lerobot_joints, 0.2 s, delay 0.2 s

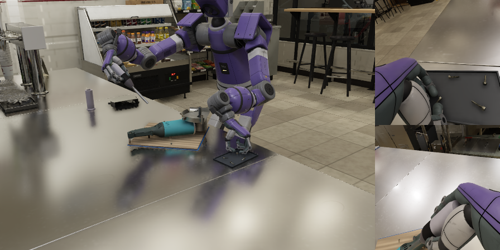R joints 94 19 -21 64 63 -88 34, 667 -100 261, -24 67 -70, 96 8 -25, 29, tips 16 23 124, 23 67 125, 5 67 125, -10 43 55. L joints 60 28 -20 78 -4 -102 120, 563 405 -1, 31 5 -95, 33 -94 5, 5, tips 17 -33 106, 18 -62 107, 7 -44 74, -10 -41 66. Torso joints 384. Base. Camera 1621 1036 572, -72 -60 -34, -63 78 -2
{"right_j1.pos": 94.3, "right_j2.pos": 18.9, "right_j3.pos": -21.2, "right_j4.pos": 63.8, "right_j5.pos": 62.5, "right_j6.pos": -87.8, "right_j7.pos": 34.5, "right_grip.pos": 30, "right_thumb_x.pos": 15.5, "right_thumb_y.pos": 23.2, "right_thumb_z.pos": 124.2, "right_index_x.pos": 23.3, "right_index_y.pos": 67.0, "right_index_z.pos": 125.3, "right_middle_x.pos": 5.4, "right_middle_y.pos": 67.4, "right_middle_z.pos": 124.7, "right_ring_x.pos": -10.1, "right_ring_y.pos": 43.2, "right_ring_z.pos": 55.3, "left_j1.pos": 60.1, "left_j2.pos": 28.3, "left_j3.pos": -19.8, "left_j4.pos": 78.2, "left_j5.pos": -4.3, "left_j6.pos": -102.3, "left_j7.pos": 119.5, "left_grip.pos": 5, "left_thumb_x.pos": 17.2, "left_thumb_y.pos": -32.6, "left_thumb_z.pos": 106.1, "left_index_x.pos": 17.9, "left_index_y.pos": -61.6, "left_index_z.pos": 107.4, "left_middle_x.pos": 6.7, "left_middle_y.pos": -43.6, "left_middle_z.pos": 74.1, "left_ring_x.pos": -9.9, "left_ring_y.pos": -40.6, "left_ring_z.pos": 65.6, "t1.pos": 384.0, "forward.pos": 0.0, "left.pos": 0.0, "turn_left.pos": 0.0}

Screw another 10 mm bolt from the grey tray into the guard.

{"right_j1.pos": 94.4, "right_j2.pos": 18.9, "right_j3.pos": -21.2, "right_j4.pos": 63.9, "right_j5.pos": 62.6, "right_j6.pos": -87.8, "right_j7.pos": 34.5, "right_grip.pos": 15, "right_thumb_x.pos": 18.5, "right_thumb_y.pos": 53.2, "right_thumb_z.pos": 114.2, "right_index_x.pos": 21.7, "right_index_y.pos": 51.0, "right_index_z.pos": 120.3, "right_middle_x.pos": 5.5, "right_middle_y.pos": 53.6, "right_middle_z.pos": 119.7, "right_ring_x.pos": -10.0, "right_ring_y.pos": 43.2, "right_ring_z.pos": 55.3, "left_j1.pos": 60.1, "left_j2.pos": 28.3, "left_j3.pos": -19.8, "left_j4.pos": 78.2, "left_j5.pos": -4.2, "left_j6.pos": -102.2, "left_j7.pos": 119.5, "left_grip.pos": 0, "left_thumb_x.pos": 17.2, "left_thumb_y.pos": -37.6, "left_thumb_z.pos": 106.1, "left_index_x.pos": 18.2, "left_index_y.pos": -54.3, "left_index_z.pos": 107.5, "left_middle_x.pos": 6.6, "left_middle_y.pos": -43.6, "left_middle_z.pos": 73.4, "left_ring_x.pos": -10.0, "left_ring_y.pos": -40.6, "left_ring_z.pos": 65.7, "t1.pos": 384.0, "forward.pos": 0.0, "left.pos": 0.0, "turn_left.pos": 0.0}
